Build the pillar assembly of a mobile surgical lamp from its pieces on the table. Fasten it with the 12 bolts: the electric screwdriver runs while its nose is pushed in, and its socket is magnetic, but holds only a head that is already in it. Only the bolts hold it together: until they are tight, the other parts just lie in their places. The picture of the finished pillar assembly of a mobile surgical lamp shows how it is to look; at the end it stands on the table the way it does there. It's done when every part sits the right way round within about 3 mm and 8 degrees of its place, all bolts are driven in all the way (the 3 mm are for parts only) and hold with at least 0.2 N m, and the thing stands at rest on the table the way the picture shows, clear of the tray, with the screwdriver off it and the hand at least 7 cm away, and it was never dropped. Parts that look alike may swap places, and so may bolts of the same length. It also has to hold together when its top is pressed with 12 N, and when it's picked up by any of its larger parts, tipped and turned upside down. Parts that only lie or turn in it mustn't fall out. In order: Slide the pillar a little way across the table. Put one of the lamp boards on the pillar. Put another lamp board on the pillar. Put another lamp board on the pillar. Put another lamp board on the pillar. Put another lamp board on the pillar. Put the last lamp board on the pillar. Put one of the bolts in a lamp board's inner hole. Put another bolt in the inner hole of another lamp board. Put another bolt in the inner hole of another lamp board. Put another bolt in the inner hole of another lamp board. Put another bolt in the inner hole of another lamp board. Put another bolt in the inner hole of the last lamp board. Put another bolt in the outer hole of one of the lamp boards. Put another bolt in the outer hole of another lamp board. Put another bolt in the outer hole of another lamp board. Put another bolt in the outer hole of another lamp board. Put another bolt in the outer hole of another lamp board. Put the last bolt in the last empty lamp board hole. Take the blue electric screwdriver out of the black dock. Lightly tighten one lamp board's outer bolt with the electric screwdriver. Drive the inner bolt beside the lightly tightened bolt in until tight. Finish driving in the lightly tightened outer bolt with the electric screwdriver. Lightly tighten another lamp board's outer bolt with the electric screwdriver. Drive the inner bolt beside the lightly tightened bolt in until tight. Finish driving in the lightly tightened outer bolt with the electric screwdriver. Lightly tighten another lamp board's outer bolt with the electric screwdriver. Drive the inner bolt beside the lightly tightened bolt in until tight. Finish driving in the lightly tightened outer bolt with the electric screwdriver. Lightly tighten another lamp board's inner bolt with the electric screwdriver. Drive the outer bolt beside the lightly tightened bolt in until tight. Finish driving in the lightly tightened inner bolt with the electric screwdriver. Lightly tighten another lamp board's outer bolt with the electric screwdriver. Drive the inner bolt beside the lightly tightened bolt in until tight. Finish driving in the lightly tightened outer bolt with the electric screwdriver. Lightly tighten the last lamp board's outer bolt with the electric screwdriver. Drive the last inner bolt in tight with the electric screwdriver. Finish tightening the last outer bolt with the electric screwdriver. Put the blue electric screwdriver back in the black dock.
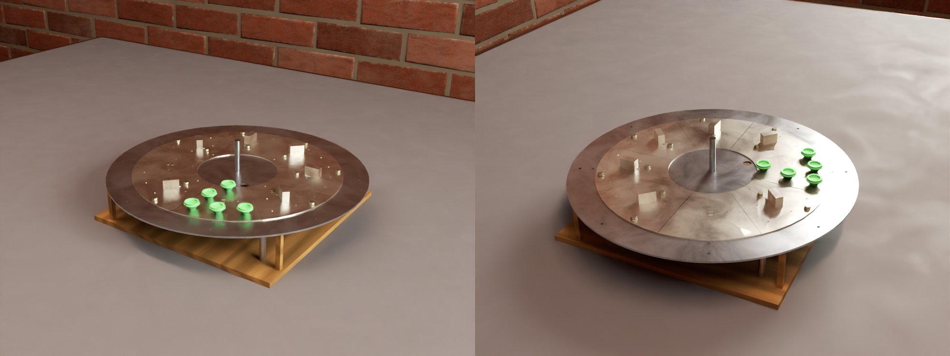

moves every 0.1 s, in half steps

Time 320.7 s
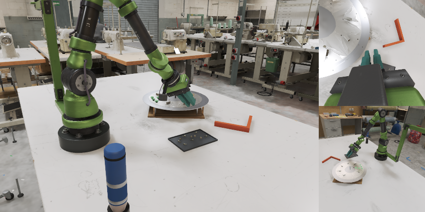C520 R537576469559575531578458454013e460469444

R520508463514486487500
R519506466515484490500
R517508467515480495500
R515512468517478498500
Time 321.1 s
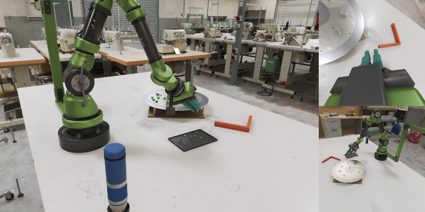C520 R541578462559566546580457459013e470472441

R514514469520476504500
R509516469520474513500
R507518468520474517500
R505520464517474521500
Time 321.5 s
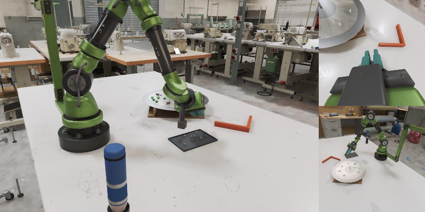C520 R543581455544562565590469469013e484479435

R502520463513472522500
R499518458510472524500
R498516454507474523500
R496514451504476522500
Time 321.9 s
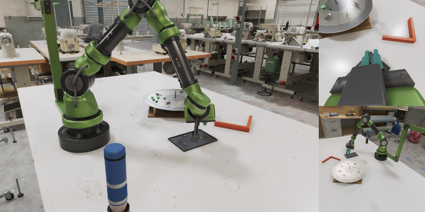C520 R543585445518562577598487487013e495488428

R495512453503478521500
R494508465501484515500
R496506478500492509500
R497502488500496504500
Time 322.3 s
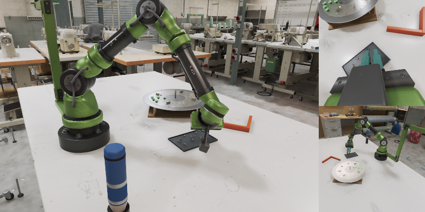C520 R542587438501562579600499499013e500494423

hold
hold
hold
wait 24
R500502500
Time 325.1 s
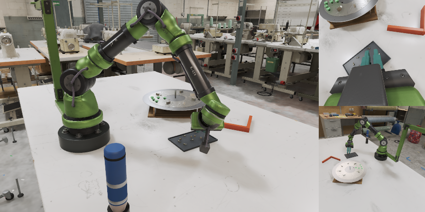C520 R542587437500562579600500500013e500494422

R503506501
R503512501500502500500
R501518502
R500520500
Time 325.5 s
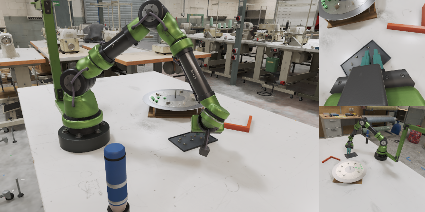C520 R542590437500562579600500499013e501495422

R500518500
R500514500
R500508500
R500504500
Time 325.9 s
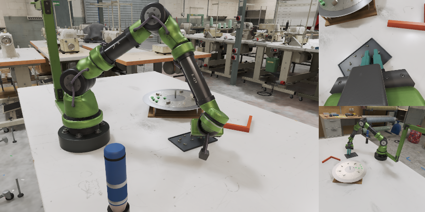C520 R542593437500562579600500499013e503497422

R500504500
hold
hold
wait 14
R500500500500502500487
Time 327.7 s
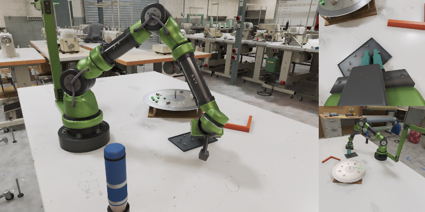C520 R542593437501562579600500499013e503498422

hold
R500500500500500500500
hold
hold
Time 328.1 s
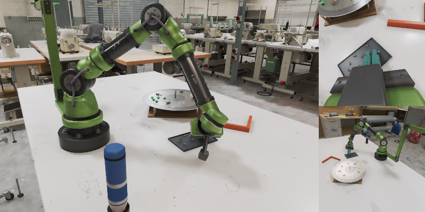C520 R542593437501562579600500499006e503497422

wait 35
R500498500
R500494500
R500486500
R501480502
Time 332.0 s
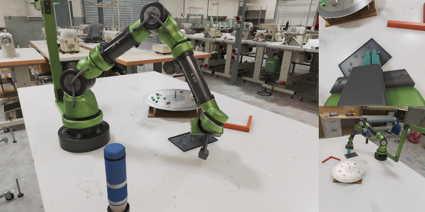C520 R542592437501562579600500499006e502496422

R502478508500500496500
R503476514499502489500
R505478524499504480500
R504482536498506474500
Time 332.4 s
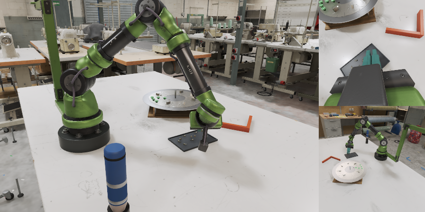C520 R542587441507562578600492497006e498491424

R502484541494508470500
R501486542492508466500e467464536
R500488540490508467500
R499488538489508468500
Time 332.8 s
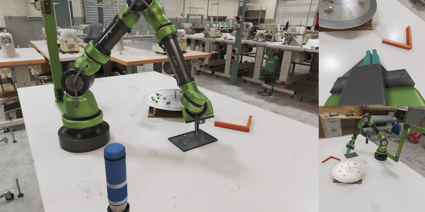C520 R543584450527562574594468492006e491484431

R500488536484508468500
R499488534482508469500
R498488532479508470500
R498488532476510474500
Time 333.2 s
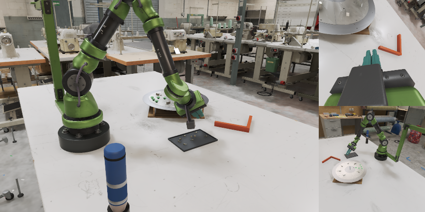C520 R543581456544562565585448492006e482478437

R497488535473508477500
R493488537472508483500
R490490538471506490500
R486490540471504496500
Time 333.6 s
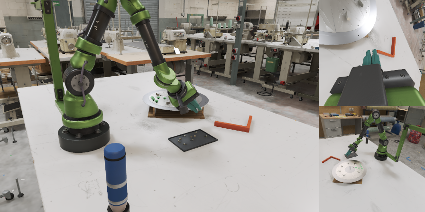C520 R541579465558567546576435501006e470472444

R485490543473504500500
R486490545478504504500
R489488546478502506500
R491486545478502509500
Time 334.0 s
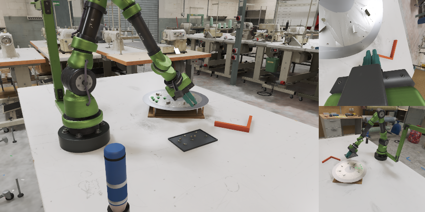C520 R538576475557576532577437511006e461470447

R493484541478504509500
R496482538477504507500
R498482532477504507500
R500484527476504510500
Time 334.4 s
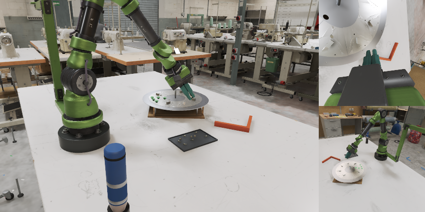C520 R537573483553583516581445519006e459469447

R496490524475502512500
R494496523474500515500
R490502520477496520500
R487508520479494526500
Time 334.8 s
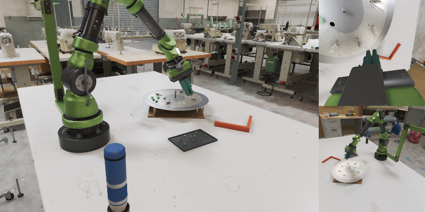C520 R536571488542591500587459529006e464471450

R485514519485490529500
R483520520489488532500
R479522521493486532500
R478522524500484531500
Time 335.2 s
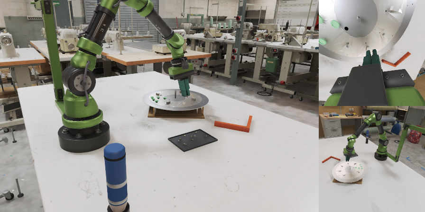C520 R532575493521598494590483539006e472476453

R481516525505484529500
R484510521506486526500
R489508514504490518500
R494506510503494512500
